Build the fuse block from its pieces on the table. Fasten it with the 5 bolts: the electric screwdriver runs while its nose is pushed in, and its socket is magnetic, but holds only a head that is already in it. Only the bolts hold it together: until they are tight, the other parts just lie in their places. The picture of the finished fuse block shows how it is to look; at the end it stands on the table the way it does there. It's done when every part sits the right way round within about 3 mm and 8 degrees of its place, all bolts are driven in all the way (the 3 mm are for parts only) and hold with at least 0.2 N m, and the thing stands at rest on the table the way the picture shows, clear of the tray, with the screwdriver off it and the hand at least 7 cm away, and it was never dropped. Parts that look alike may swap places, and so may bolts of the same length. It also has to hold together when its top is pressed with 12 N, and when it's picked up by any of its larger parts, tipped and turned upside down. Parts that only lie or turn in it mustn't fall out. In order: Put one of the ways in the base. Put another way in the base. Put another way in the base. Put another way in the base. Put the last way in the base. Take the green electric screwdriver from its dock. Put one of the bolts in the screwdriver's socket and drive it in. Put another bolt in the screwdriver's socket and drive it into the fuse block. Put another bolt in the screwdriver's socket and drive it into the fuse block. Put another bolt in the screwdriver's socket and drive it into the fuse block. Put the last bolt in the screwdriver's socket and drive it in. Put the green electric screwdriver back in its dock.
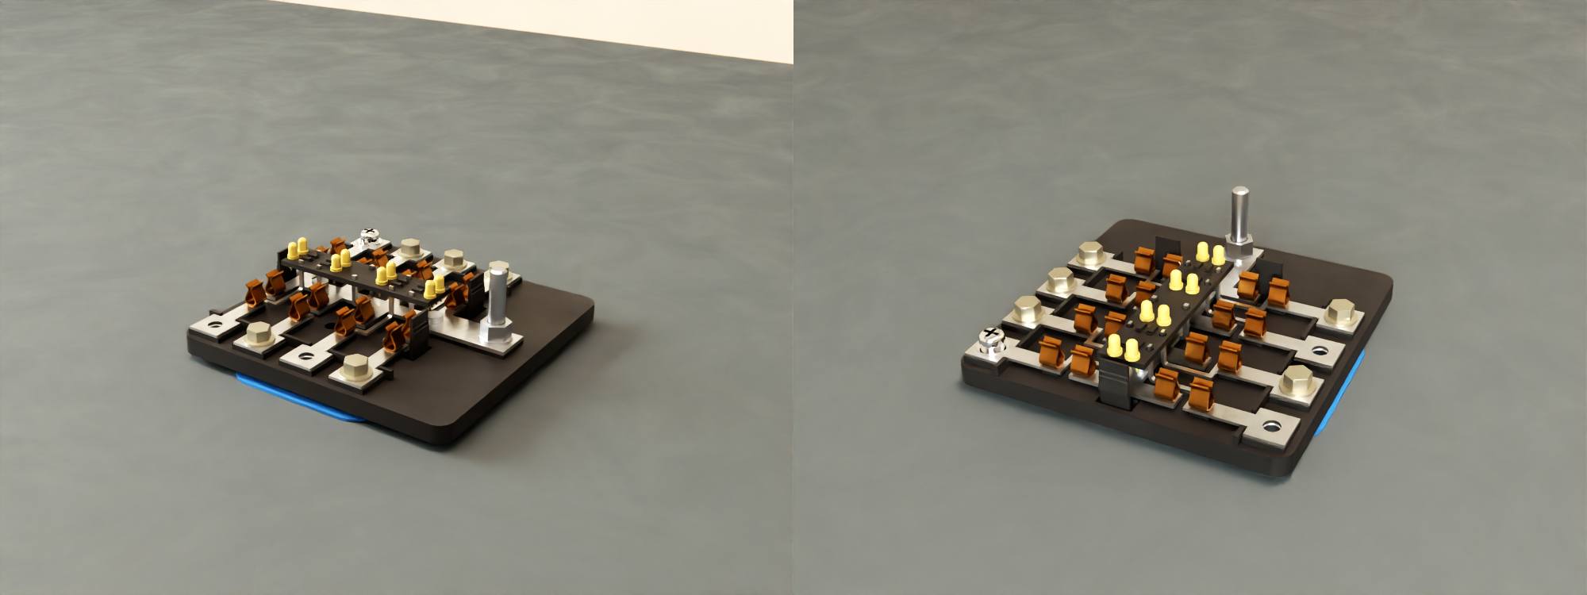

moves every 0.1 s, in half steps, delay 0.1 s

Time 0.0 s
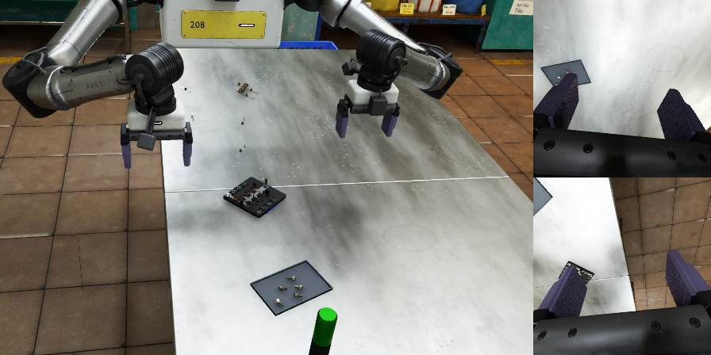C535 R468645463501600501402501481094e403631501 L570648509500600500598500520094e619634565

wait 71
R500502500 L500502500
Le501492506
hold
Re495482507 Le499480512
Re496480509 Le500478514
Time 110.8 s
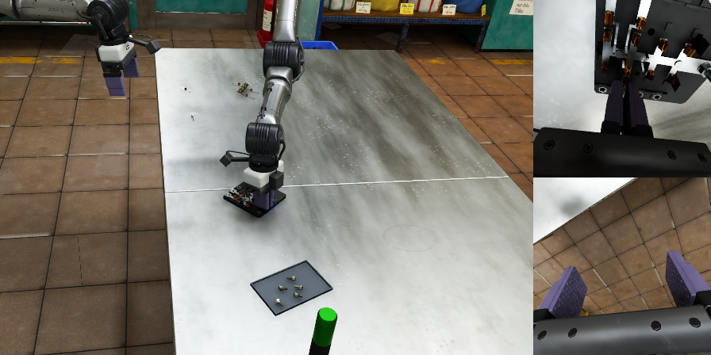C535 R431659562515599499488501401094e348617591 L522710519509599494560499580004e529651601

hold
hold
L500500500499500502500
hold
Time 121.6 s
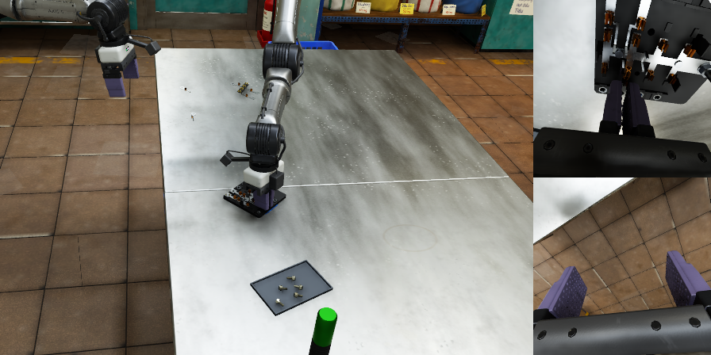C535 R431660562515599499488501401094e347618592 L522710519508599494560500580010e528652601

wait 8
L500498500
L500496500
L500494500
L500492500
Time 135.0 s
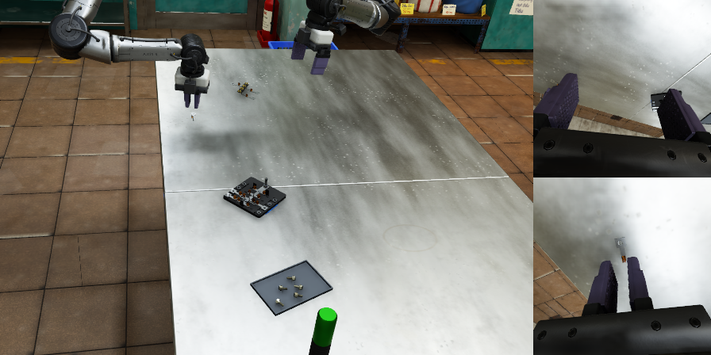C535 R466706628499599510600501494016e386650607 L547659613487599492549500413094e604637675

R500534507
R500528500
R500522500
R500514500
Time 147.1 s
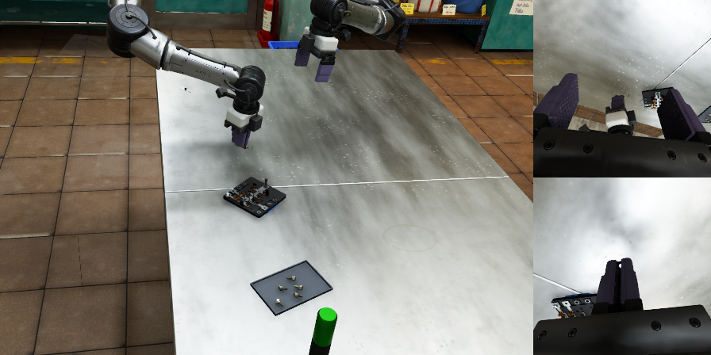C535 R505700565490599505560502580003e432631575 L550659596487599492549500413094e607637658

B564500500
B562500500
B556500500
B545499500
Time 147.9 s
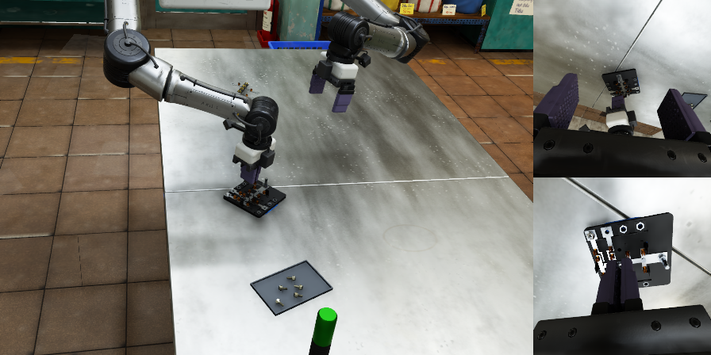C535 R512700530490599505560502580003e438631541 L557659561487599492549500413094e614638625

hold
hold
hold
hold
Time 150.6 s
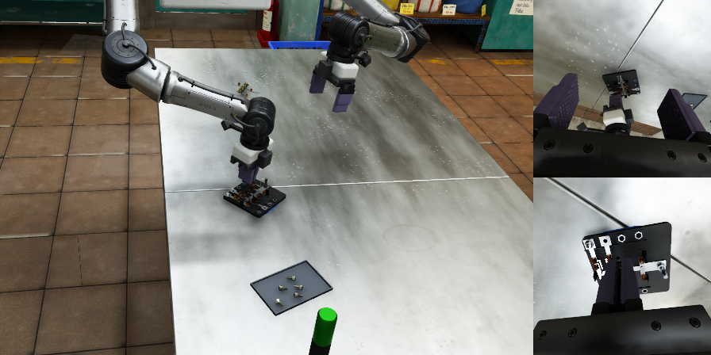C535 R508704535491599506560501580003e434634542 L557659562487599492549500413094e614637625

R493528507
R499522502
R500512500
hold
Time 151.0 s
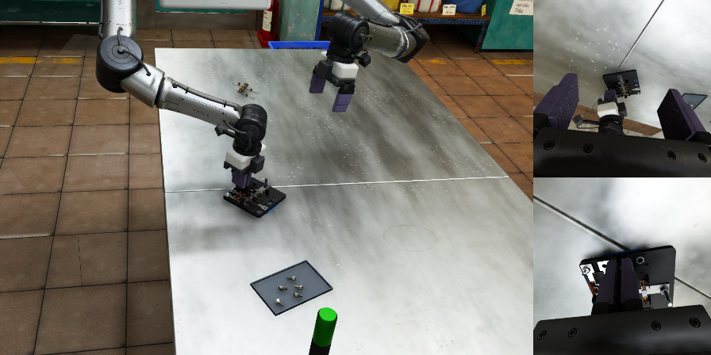C535 R506709536491599506561501580003e433636543 L557659562487599492549500413094e614637625

hold
hold
R500500500
Re498510506
hold
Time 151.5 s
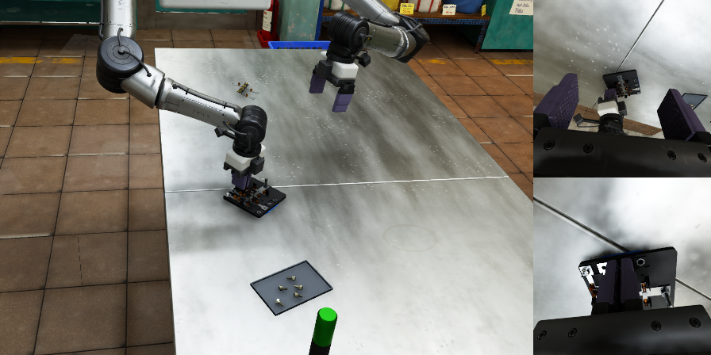C535 R506709536491599506560501580003e433637544 L557659562487599492549500413094e614637625

hold
hold
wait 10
R500502500 L500502500
R500504500 L500504500
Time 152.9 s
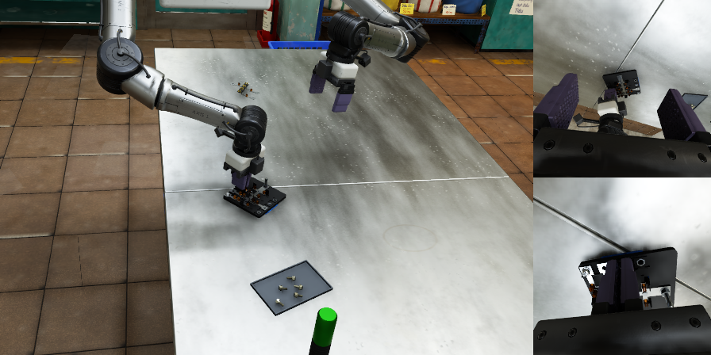C535 R506709536491599506561501580003e433637544 L557659562487599492549500413094e614637625

R500506500 L500504500
hold
hold
hold
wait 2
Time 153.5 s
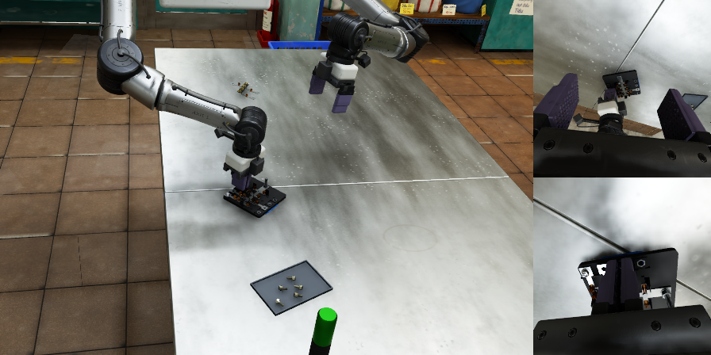C535 R506710536491599506560501580003e433638544 L557659562487599492549500413094e614638625

hold
hold
hold
hold
hold
hold
hold
hold
hold
hold
hold
hold
hold
hold
hold
R502502501500504500500
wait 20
B499500501
hold
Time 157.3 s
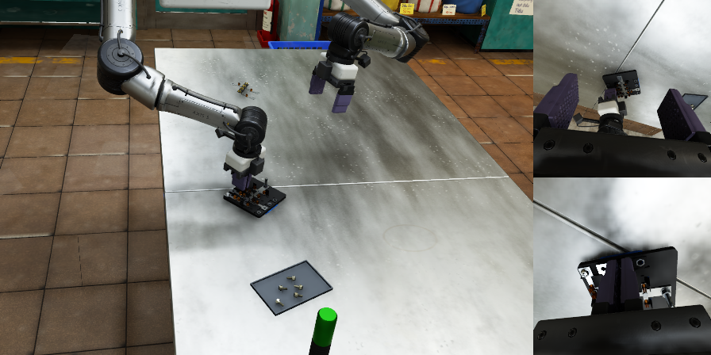C535 R506710536491599506562501579003e433638545 L557659562487599492549500413094e614638625

hold
hold
hold
hold
hold
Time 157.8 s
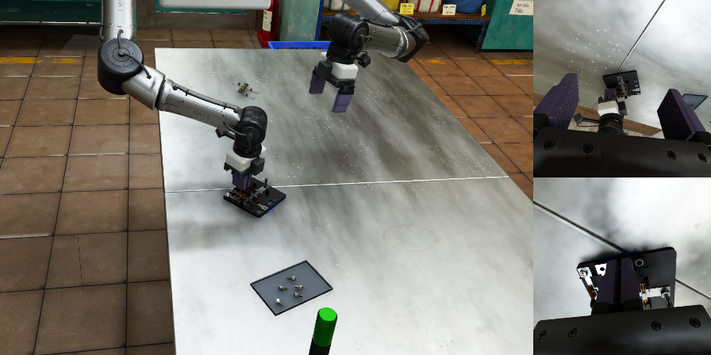C535 R506710536491599506562501579003e433638545 L557659563487599492549500413094e614638625

hold
hold
hold
hold
hold
R500500500
hold
hold
hold
hold
hold
hold
hold
hold
hold
hold
R498500499
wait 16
R500500500500500500515
R500500500500500500505
hold
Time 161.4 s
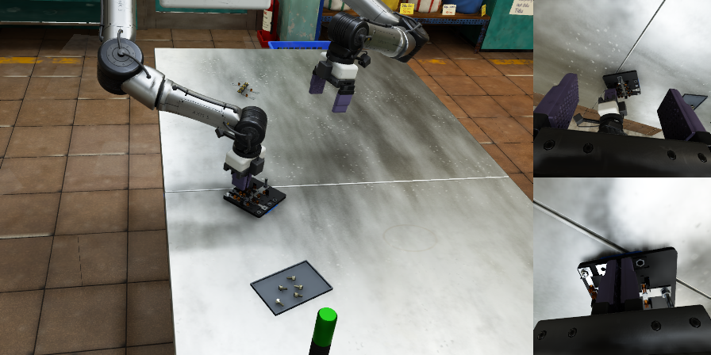C535 R506710536491599506562501579003e433638545 L557659563487599492549500413094e614638625

hold
hold
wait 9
R500498500
R500496500
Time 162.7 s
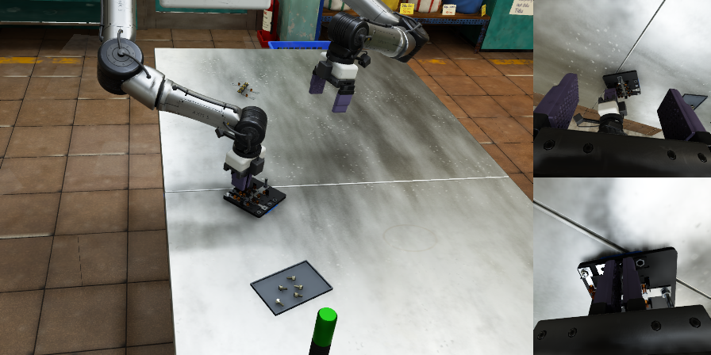C535 R506710536491599506562501579007e433638545 L557659563487599492549500413094e614638625

R500492500
R500490500
R500488500
R500486500
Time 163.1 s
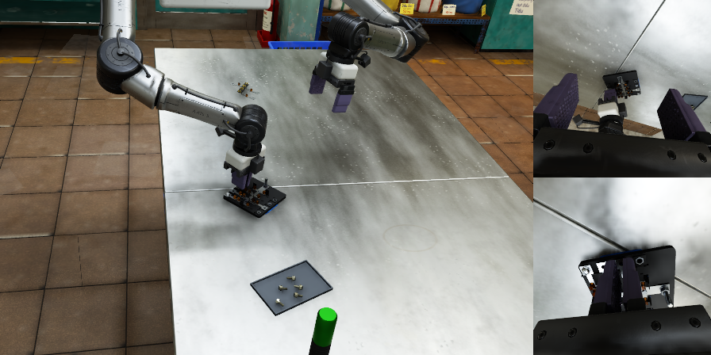C535 R506708536491599506562501579007e433637544 L557659563487599492549500413094e614638625

R500482500
R500480500
hold
hold
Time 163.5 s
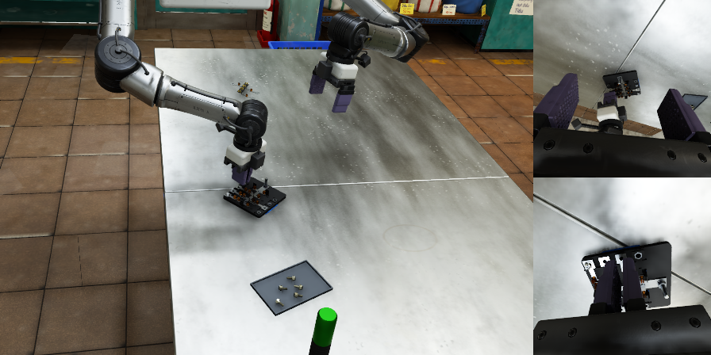C535 R506705536491599506562501579007e432636543 L557659563487599492549500413094e614638625

R500500500
hold
Re495518511
hold
hold
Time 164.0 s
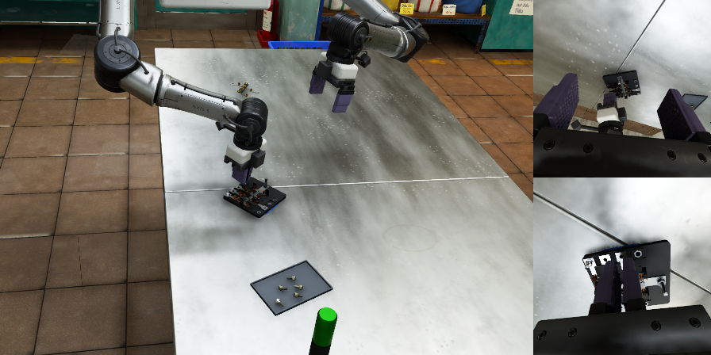C535 R506704536491599506562501579007e432638545 L557659563487599492549500413094e614638625

hold
hold
hold
hold
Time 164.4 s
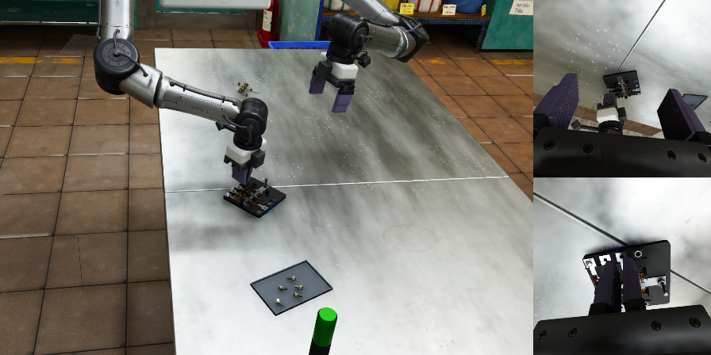C535 R506704536491599506562501579007e432638544 L557659563487599492549500413094e614638625

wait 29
R500498500500500500509
R499488502
R494478505
R479472522500504500500
R463476542500506500500
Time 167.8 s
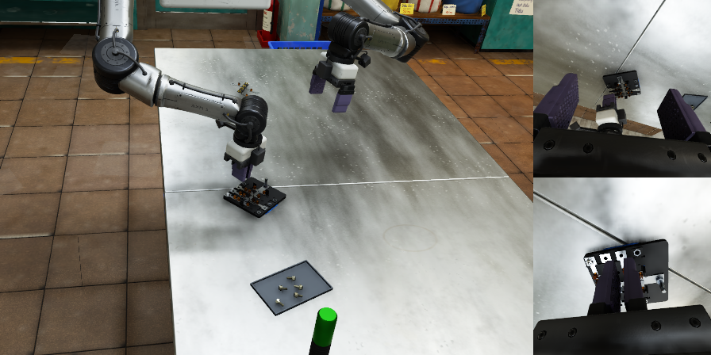C535 R506701537492599506562501579016e429637544 L557659563487599492549500413094e614638626

R446488563500510500500
R437498576500514500500
R433504582502518501500
R431506581502520501500
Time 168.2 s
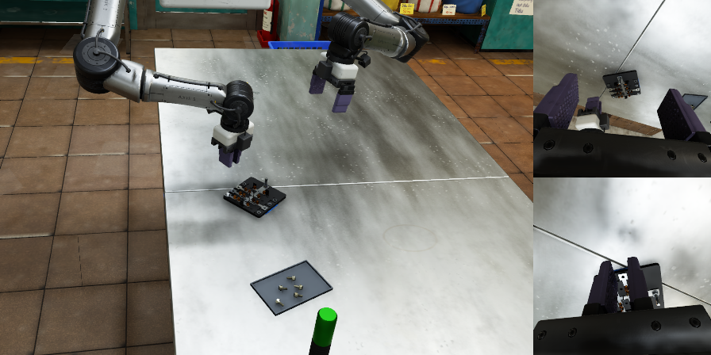C535 R495699550492600506568501573016e416640545 L557659563486599492549500413094e614638626

R431506581500520500500
R433506578500518500500
R442506569502514501500
R453504557502510501500
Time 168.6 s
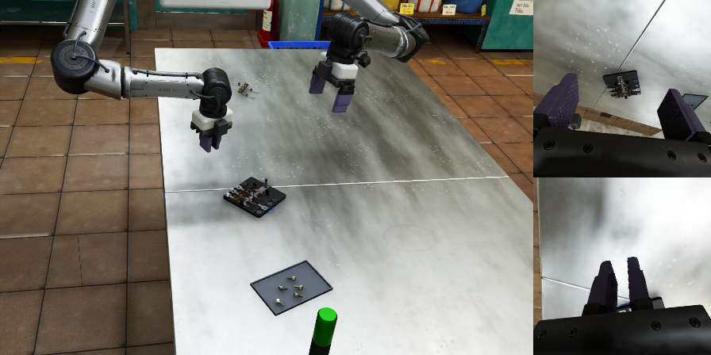C535 R481700566493600507577501563016e402644550 L557659563486599492549500413094e614638626

R467502540
R480502525500502500500
R492502511
R498500503
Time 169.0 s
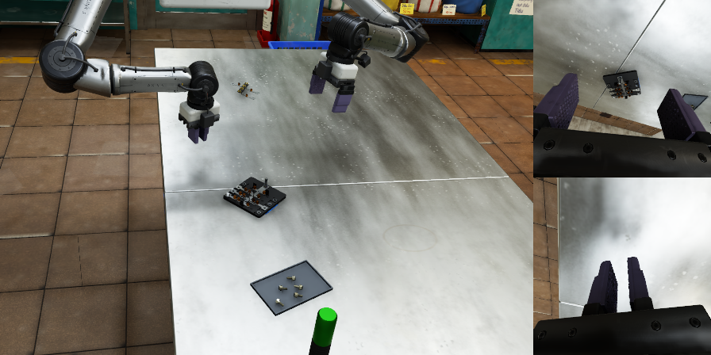C535 R474701574494600507580501561016e398645552 L557659563486599492549500413094e614638626

hold
hold
hold
B497500500
B489500500
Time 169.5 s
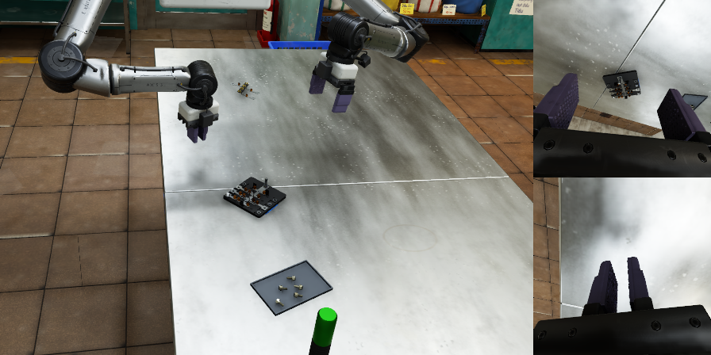C535 R474701574493600507580501561016e398645552 L557659563487599492549500413094e614638625

B478500500
B467501500
B457501500
B449500500
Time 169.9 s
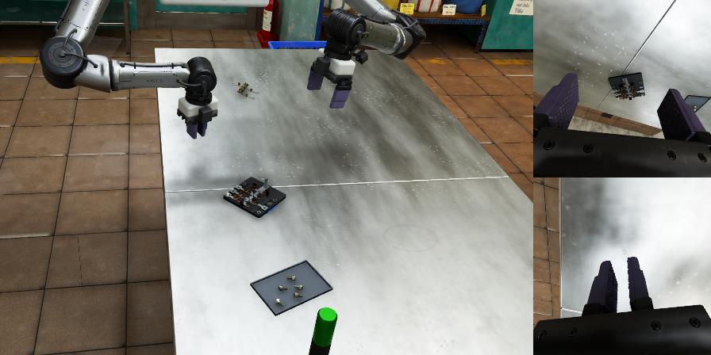C535 R473701583493600507580501561016e396645565 L555659572487599492549500413094e612638638

B442500500
B436500500
B431500500
B429501500
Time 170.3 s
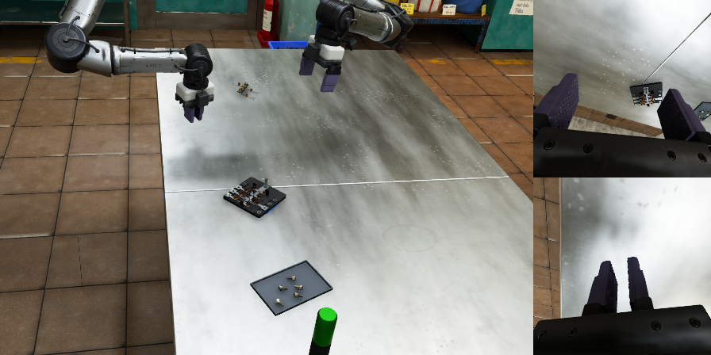C535 R468701604493600507580501561016e392645582 L551659593487599492549500413094e608638656

B428501500
B429500500
B431500500
B435501500
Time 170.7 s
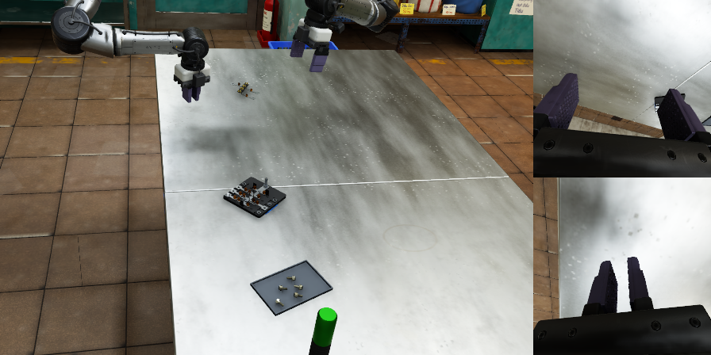C535 R463701633493600507580501561016e386645611 L545659622487599492549500413094e602638684

B440501500
B447500500
B455500500
B464500500
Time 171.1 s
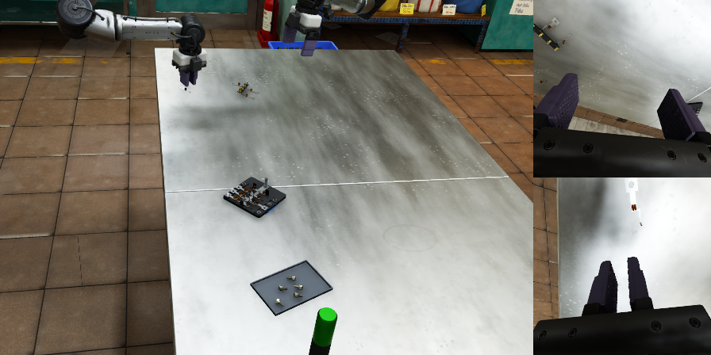C535 R458701658493600507580501561016e382645636 L541659647487599492549500413094e598637709

B474500500
B485500500
hold
hold
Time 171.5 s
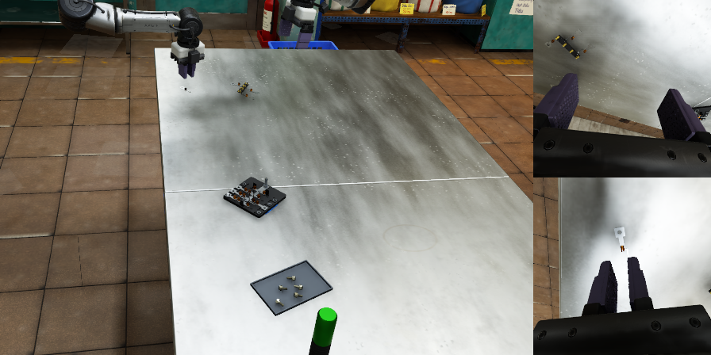C535 R456701670493600507580501561016e379645647 L538659659487599493549500413094e595638721

hold
hold
hold
hold
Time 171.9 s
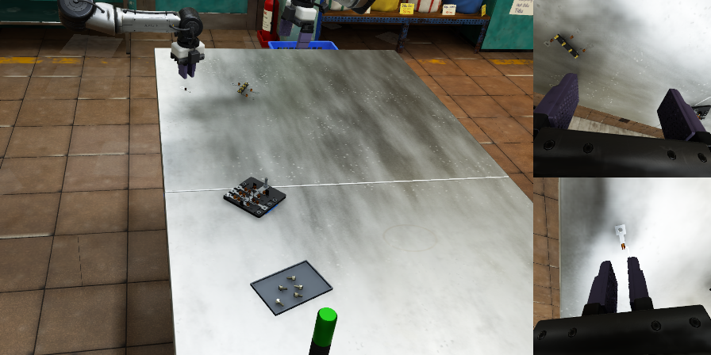C535 R456701669493600507580501561016e379645647 L538659658487599492549500413094e595638720

hold
hold
hold
hold
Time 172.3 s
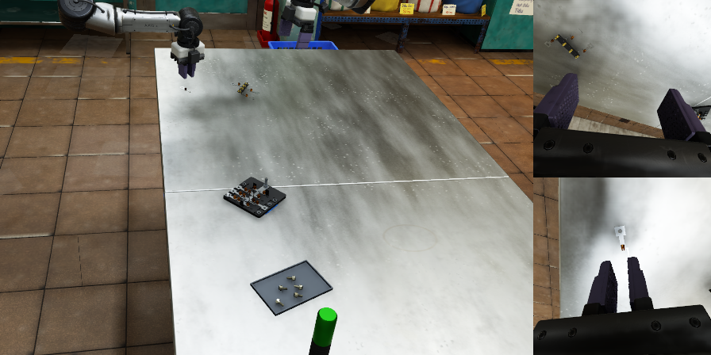C535 R456701669493600507580501561016e379645647 L538659658487599492549500413094e595638720

hold
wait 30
R494510508
R486528520
R482540526502502501500
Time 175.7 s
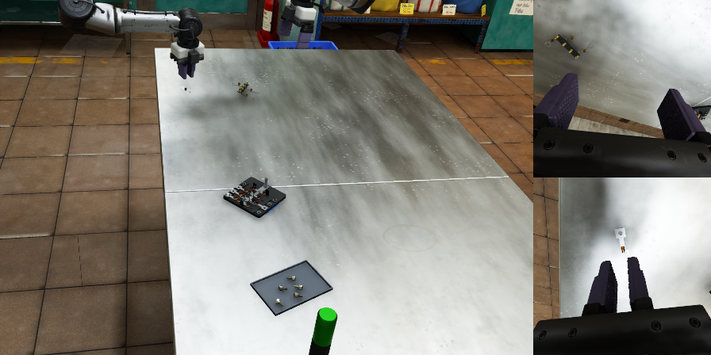C535 R455703671493600507580501561016e378646649 L538659658487599492549500413094e595638720

R483540525
R490534515
R495530507
R499526502
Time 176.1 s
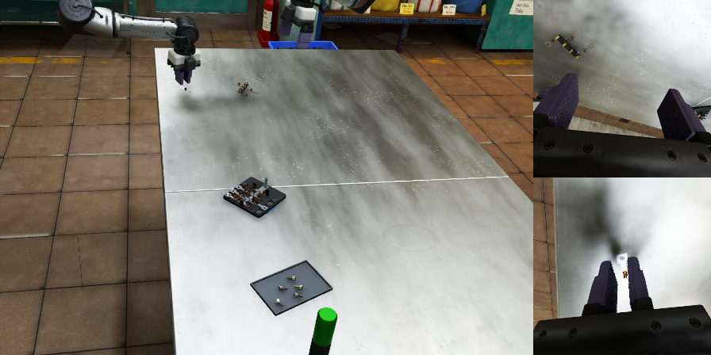C535 R452710674493599508580501560016e377648651 L538659658487599492549500413094e595638721

R500520500
R500512500
R500506500500500500484
hold
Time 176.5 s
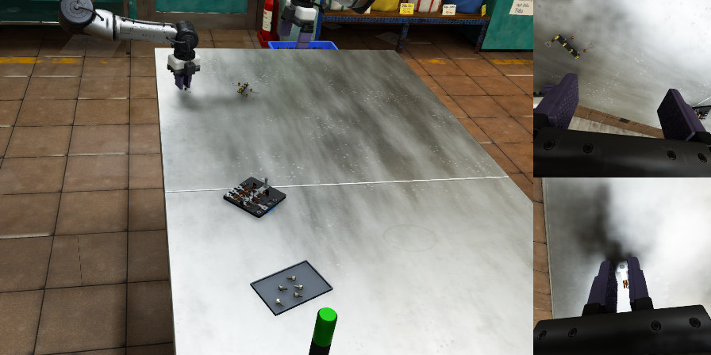C535 R452713674493599508580501560016e377650652 L538659658487599492549500413094e595638720

hold
hold
hold
hold
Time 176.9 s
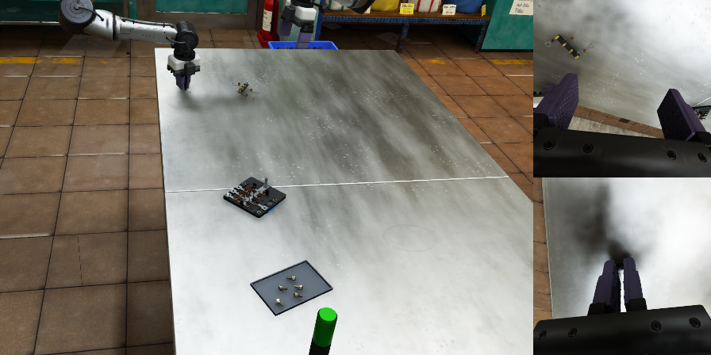C535 R452713674493599508580501560005e377650653 L538659658487599492549500413094e595638720

hold
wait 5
Re506486485
hold
hold
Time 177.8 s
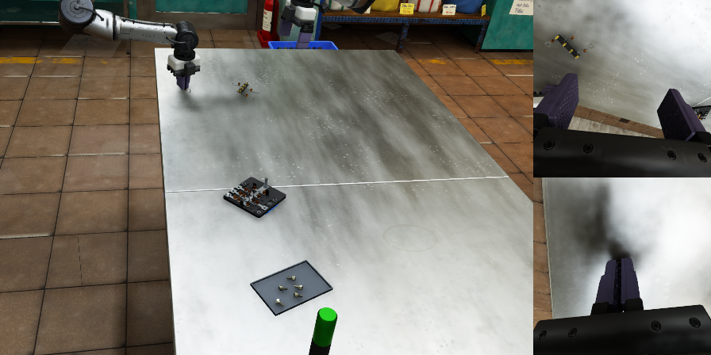C535 R452714674493599508580501560004e378649652 L538659658487599492549500413094e595638720

hold
hold
hold
hold
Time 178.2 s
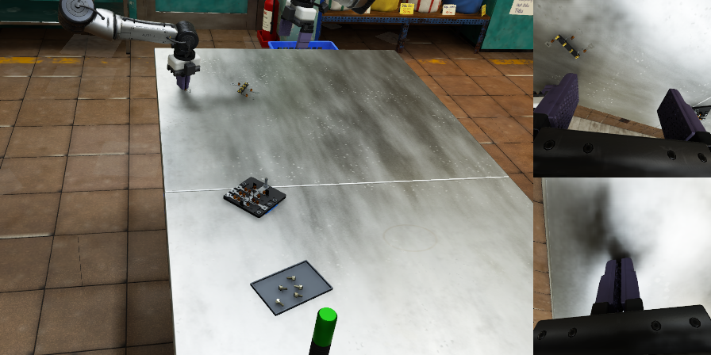C535 R452713674493599508580501560004e378648651 L538659658487599492549500413094e595638720

hold
hold
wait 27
R500492500
R500480500
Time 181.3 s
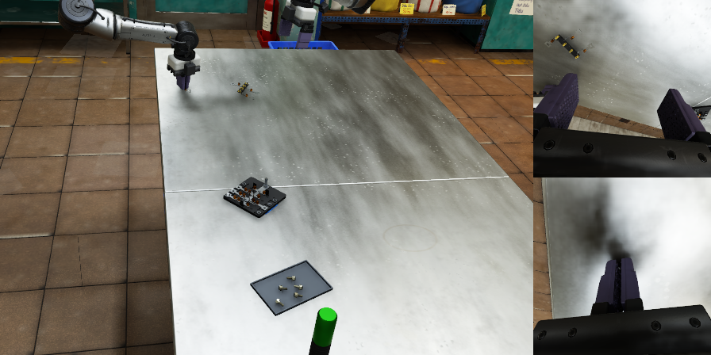C535 R452713674493599508580501560004e378648651 L538659658487599492549500413094e595638720

R505462496500510500500
R511448488500526500500
R529448469500550500500
R547460450500570500500
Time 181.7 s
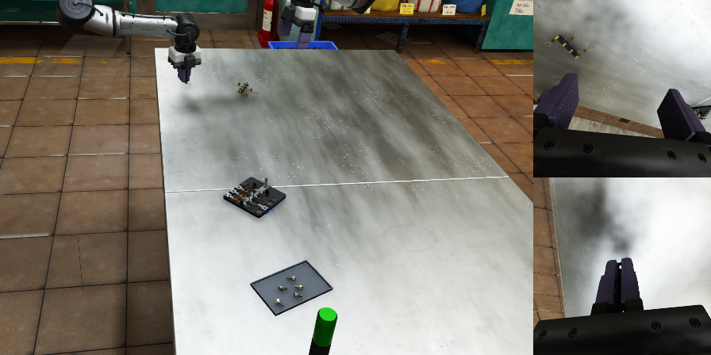C535 R454705673494599509587501550004e378646649 L538659658487599492549500413094e595638720

R560476442500582500500
R561488440500586500500
R556496441500586500500
R552500444500588500500
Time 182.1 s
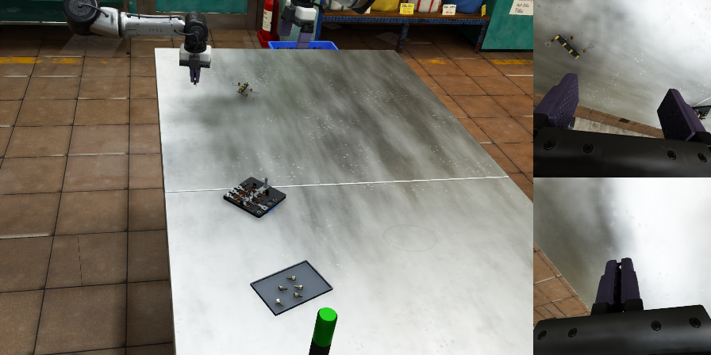C535 R465700661500599511600501494004e383648649 L538659658487599492549500413094e595638720

R551500448498588499500
R550500450498588499500
R550500450500586500500
R550500450500586500500
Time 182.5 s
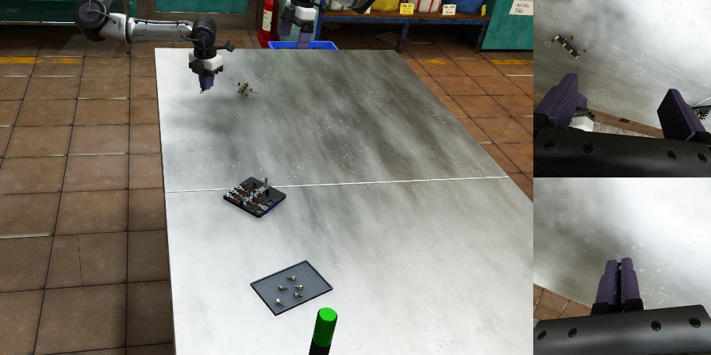C535 R477700649507599509572501431004e392654653 L538659658487599492549500413094e595638720

R550500450497588500500
R550498450497588500500
R551498448500588500500
R552498444500588500500
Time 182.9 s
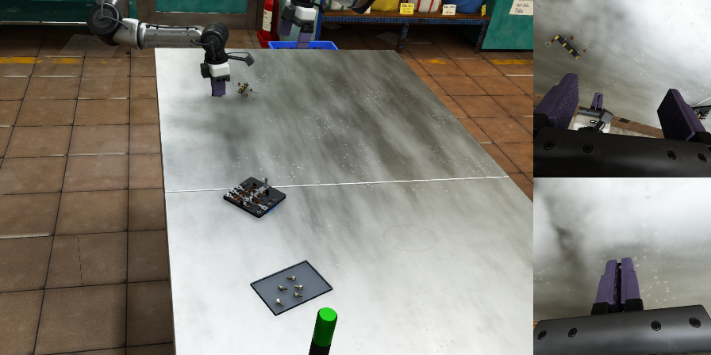C535 R486700640510599504526501403004e400657655 L538659658487599492549500413094e595638720

R556500441498588499500
R561500438498586499500
R561498440498576499500
R556498444497562500500
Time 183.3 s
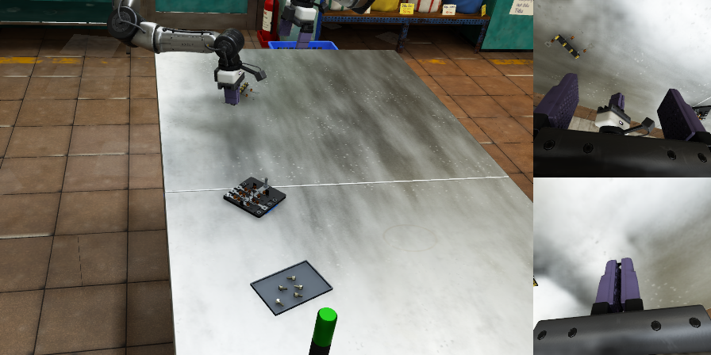C535 R498700627510599498465502406004e414659657 L538659658487599492549500413094e595638720

R542498458497542500500
R526500470500526500500
R513500482500512500500
R505500493
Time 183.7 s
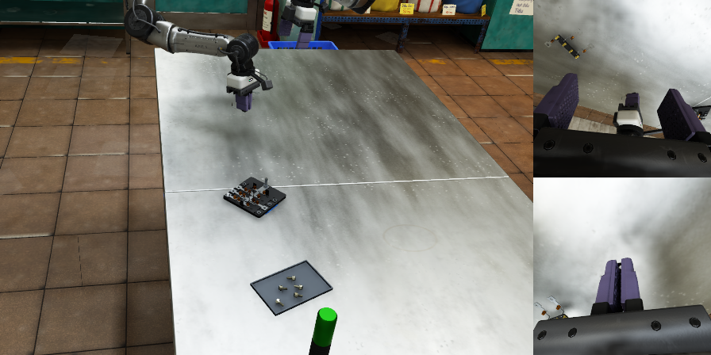C535 R505700619509599495440501420004e428655657 L538659658487599492549500413094e595638720

hold
hold
hold
B502500500
B508500500
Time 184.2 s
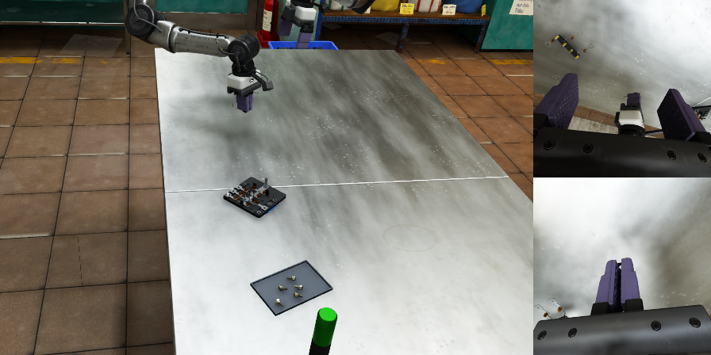C535 R506700619509599495440501420004e428655657 L538659658487599492549500413094e595638720

B518500500
B529500500
B540500500
B550500500
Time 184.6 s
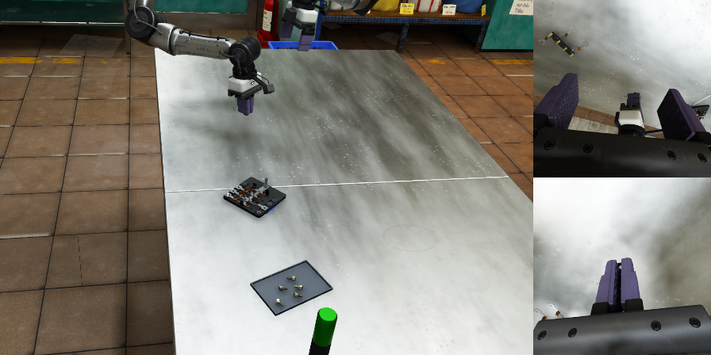C535 R507701614509599495440501420004e429655651 L539659652487599492549500413094e597638714

B558499500
B564499501
B568500501
B571500500
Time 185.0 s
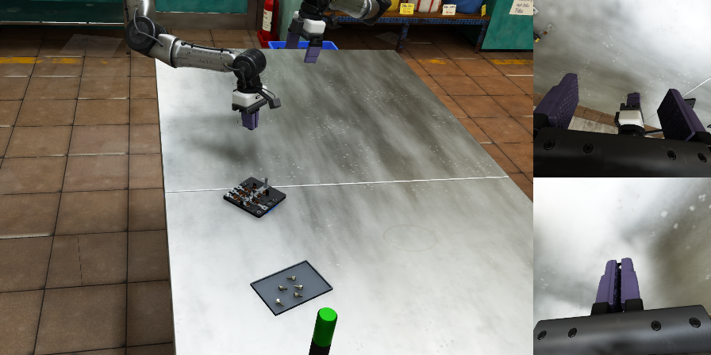C535 R512700588509599494440501420004e435655622 L544659626486599492549500413094e602638685

B571499500
B570499500
B567500501
B563500500
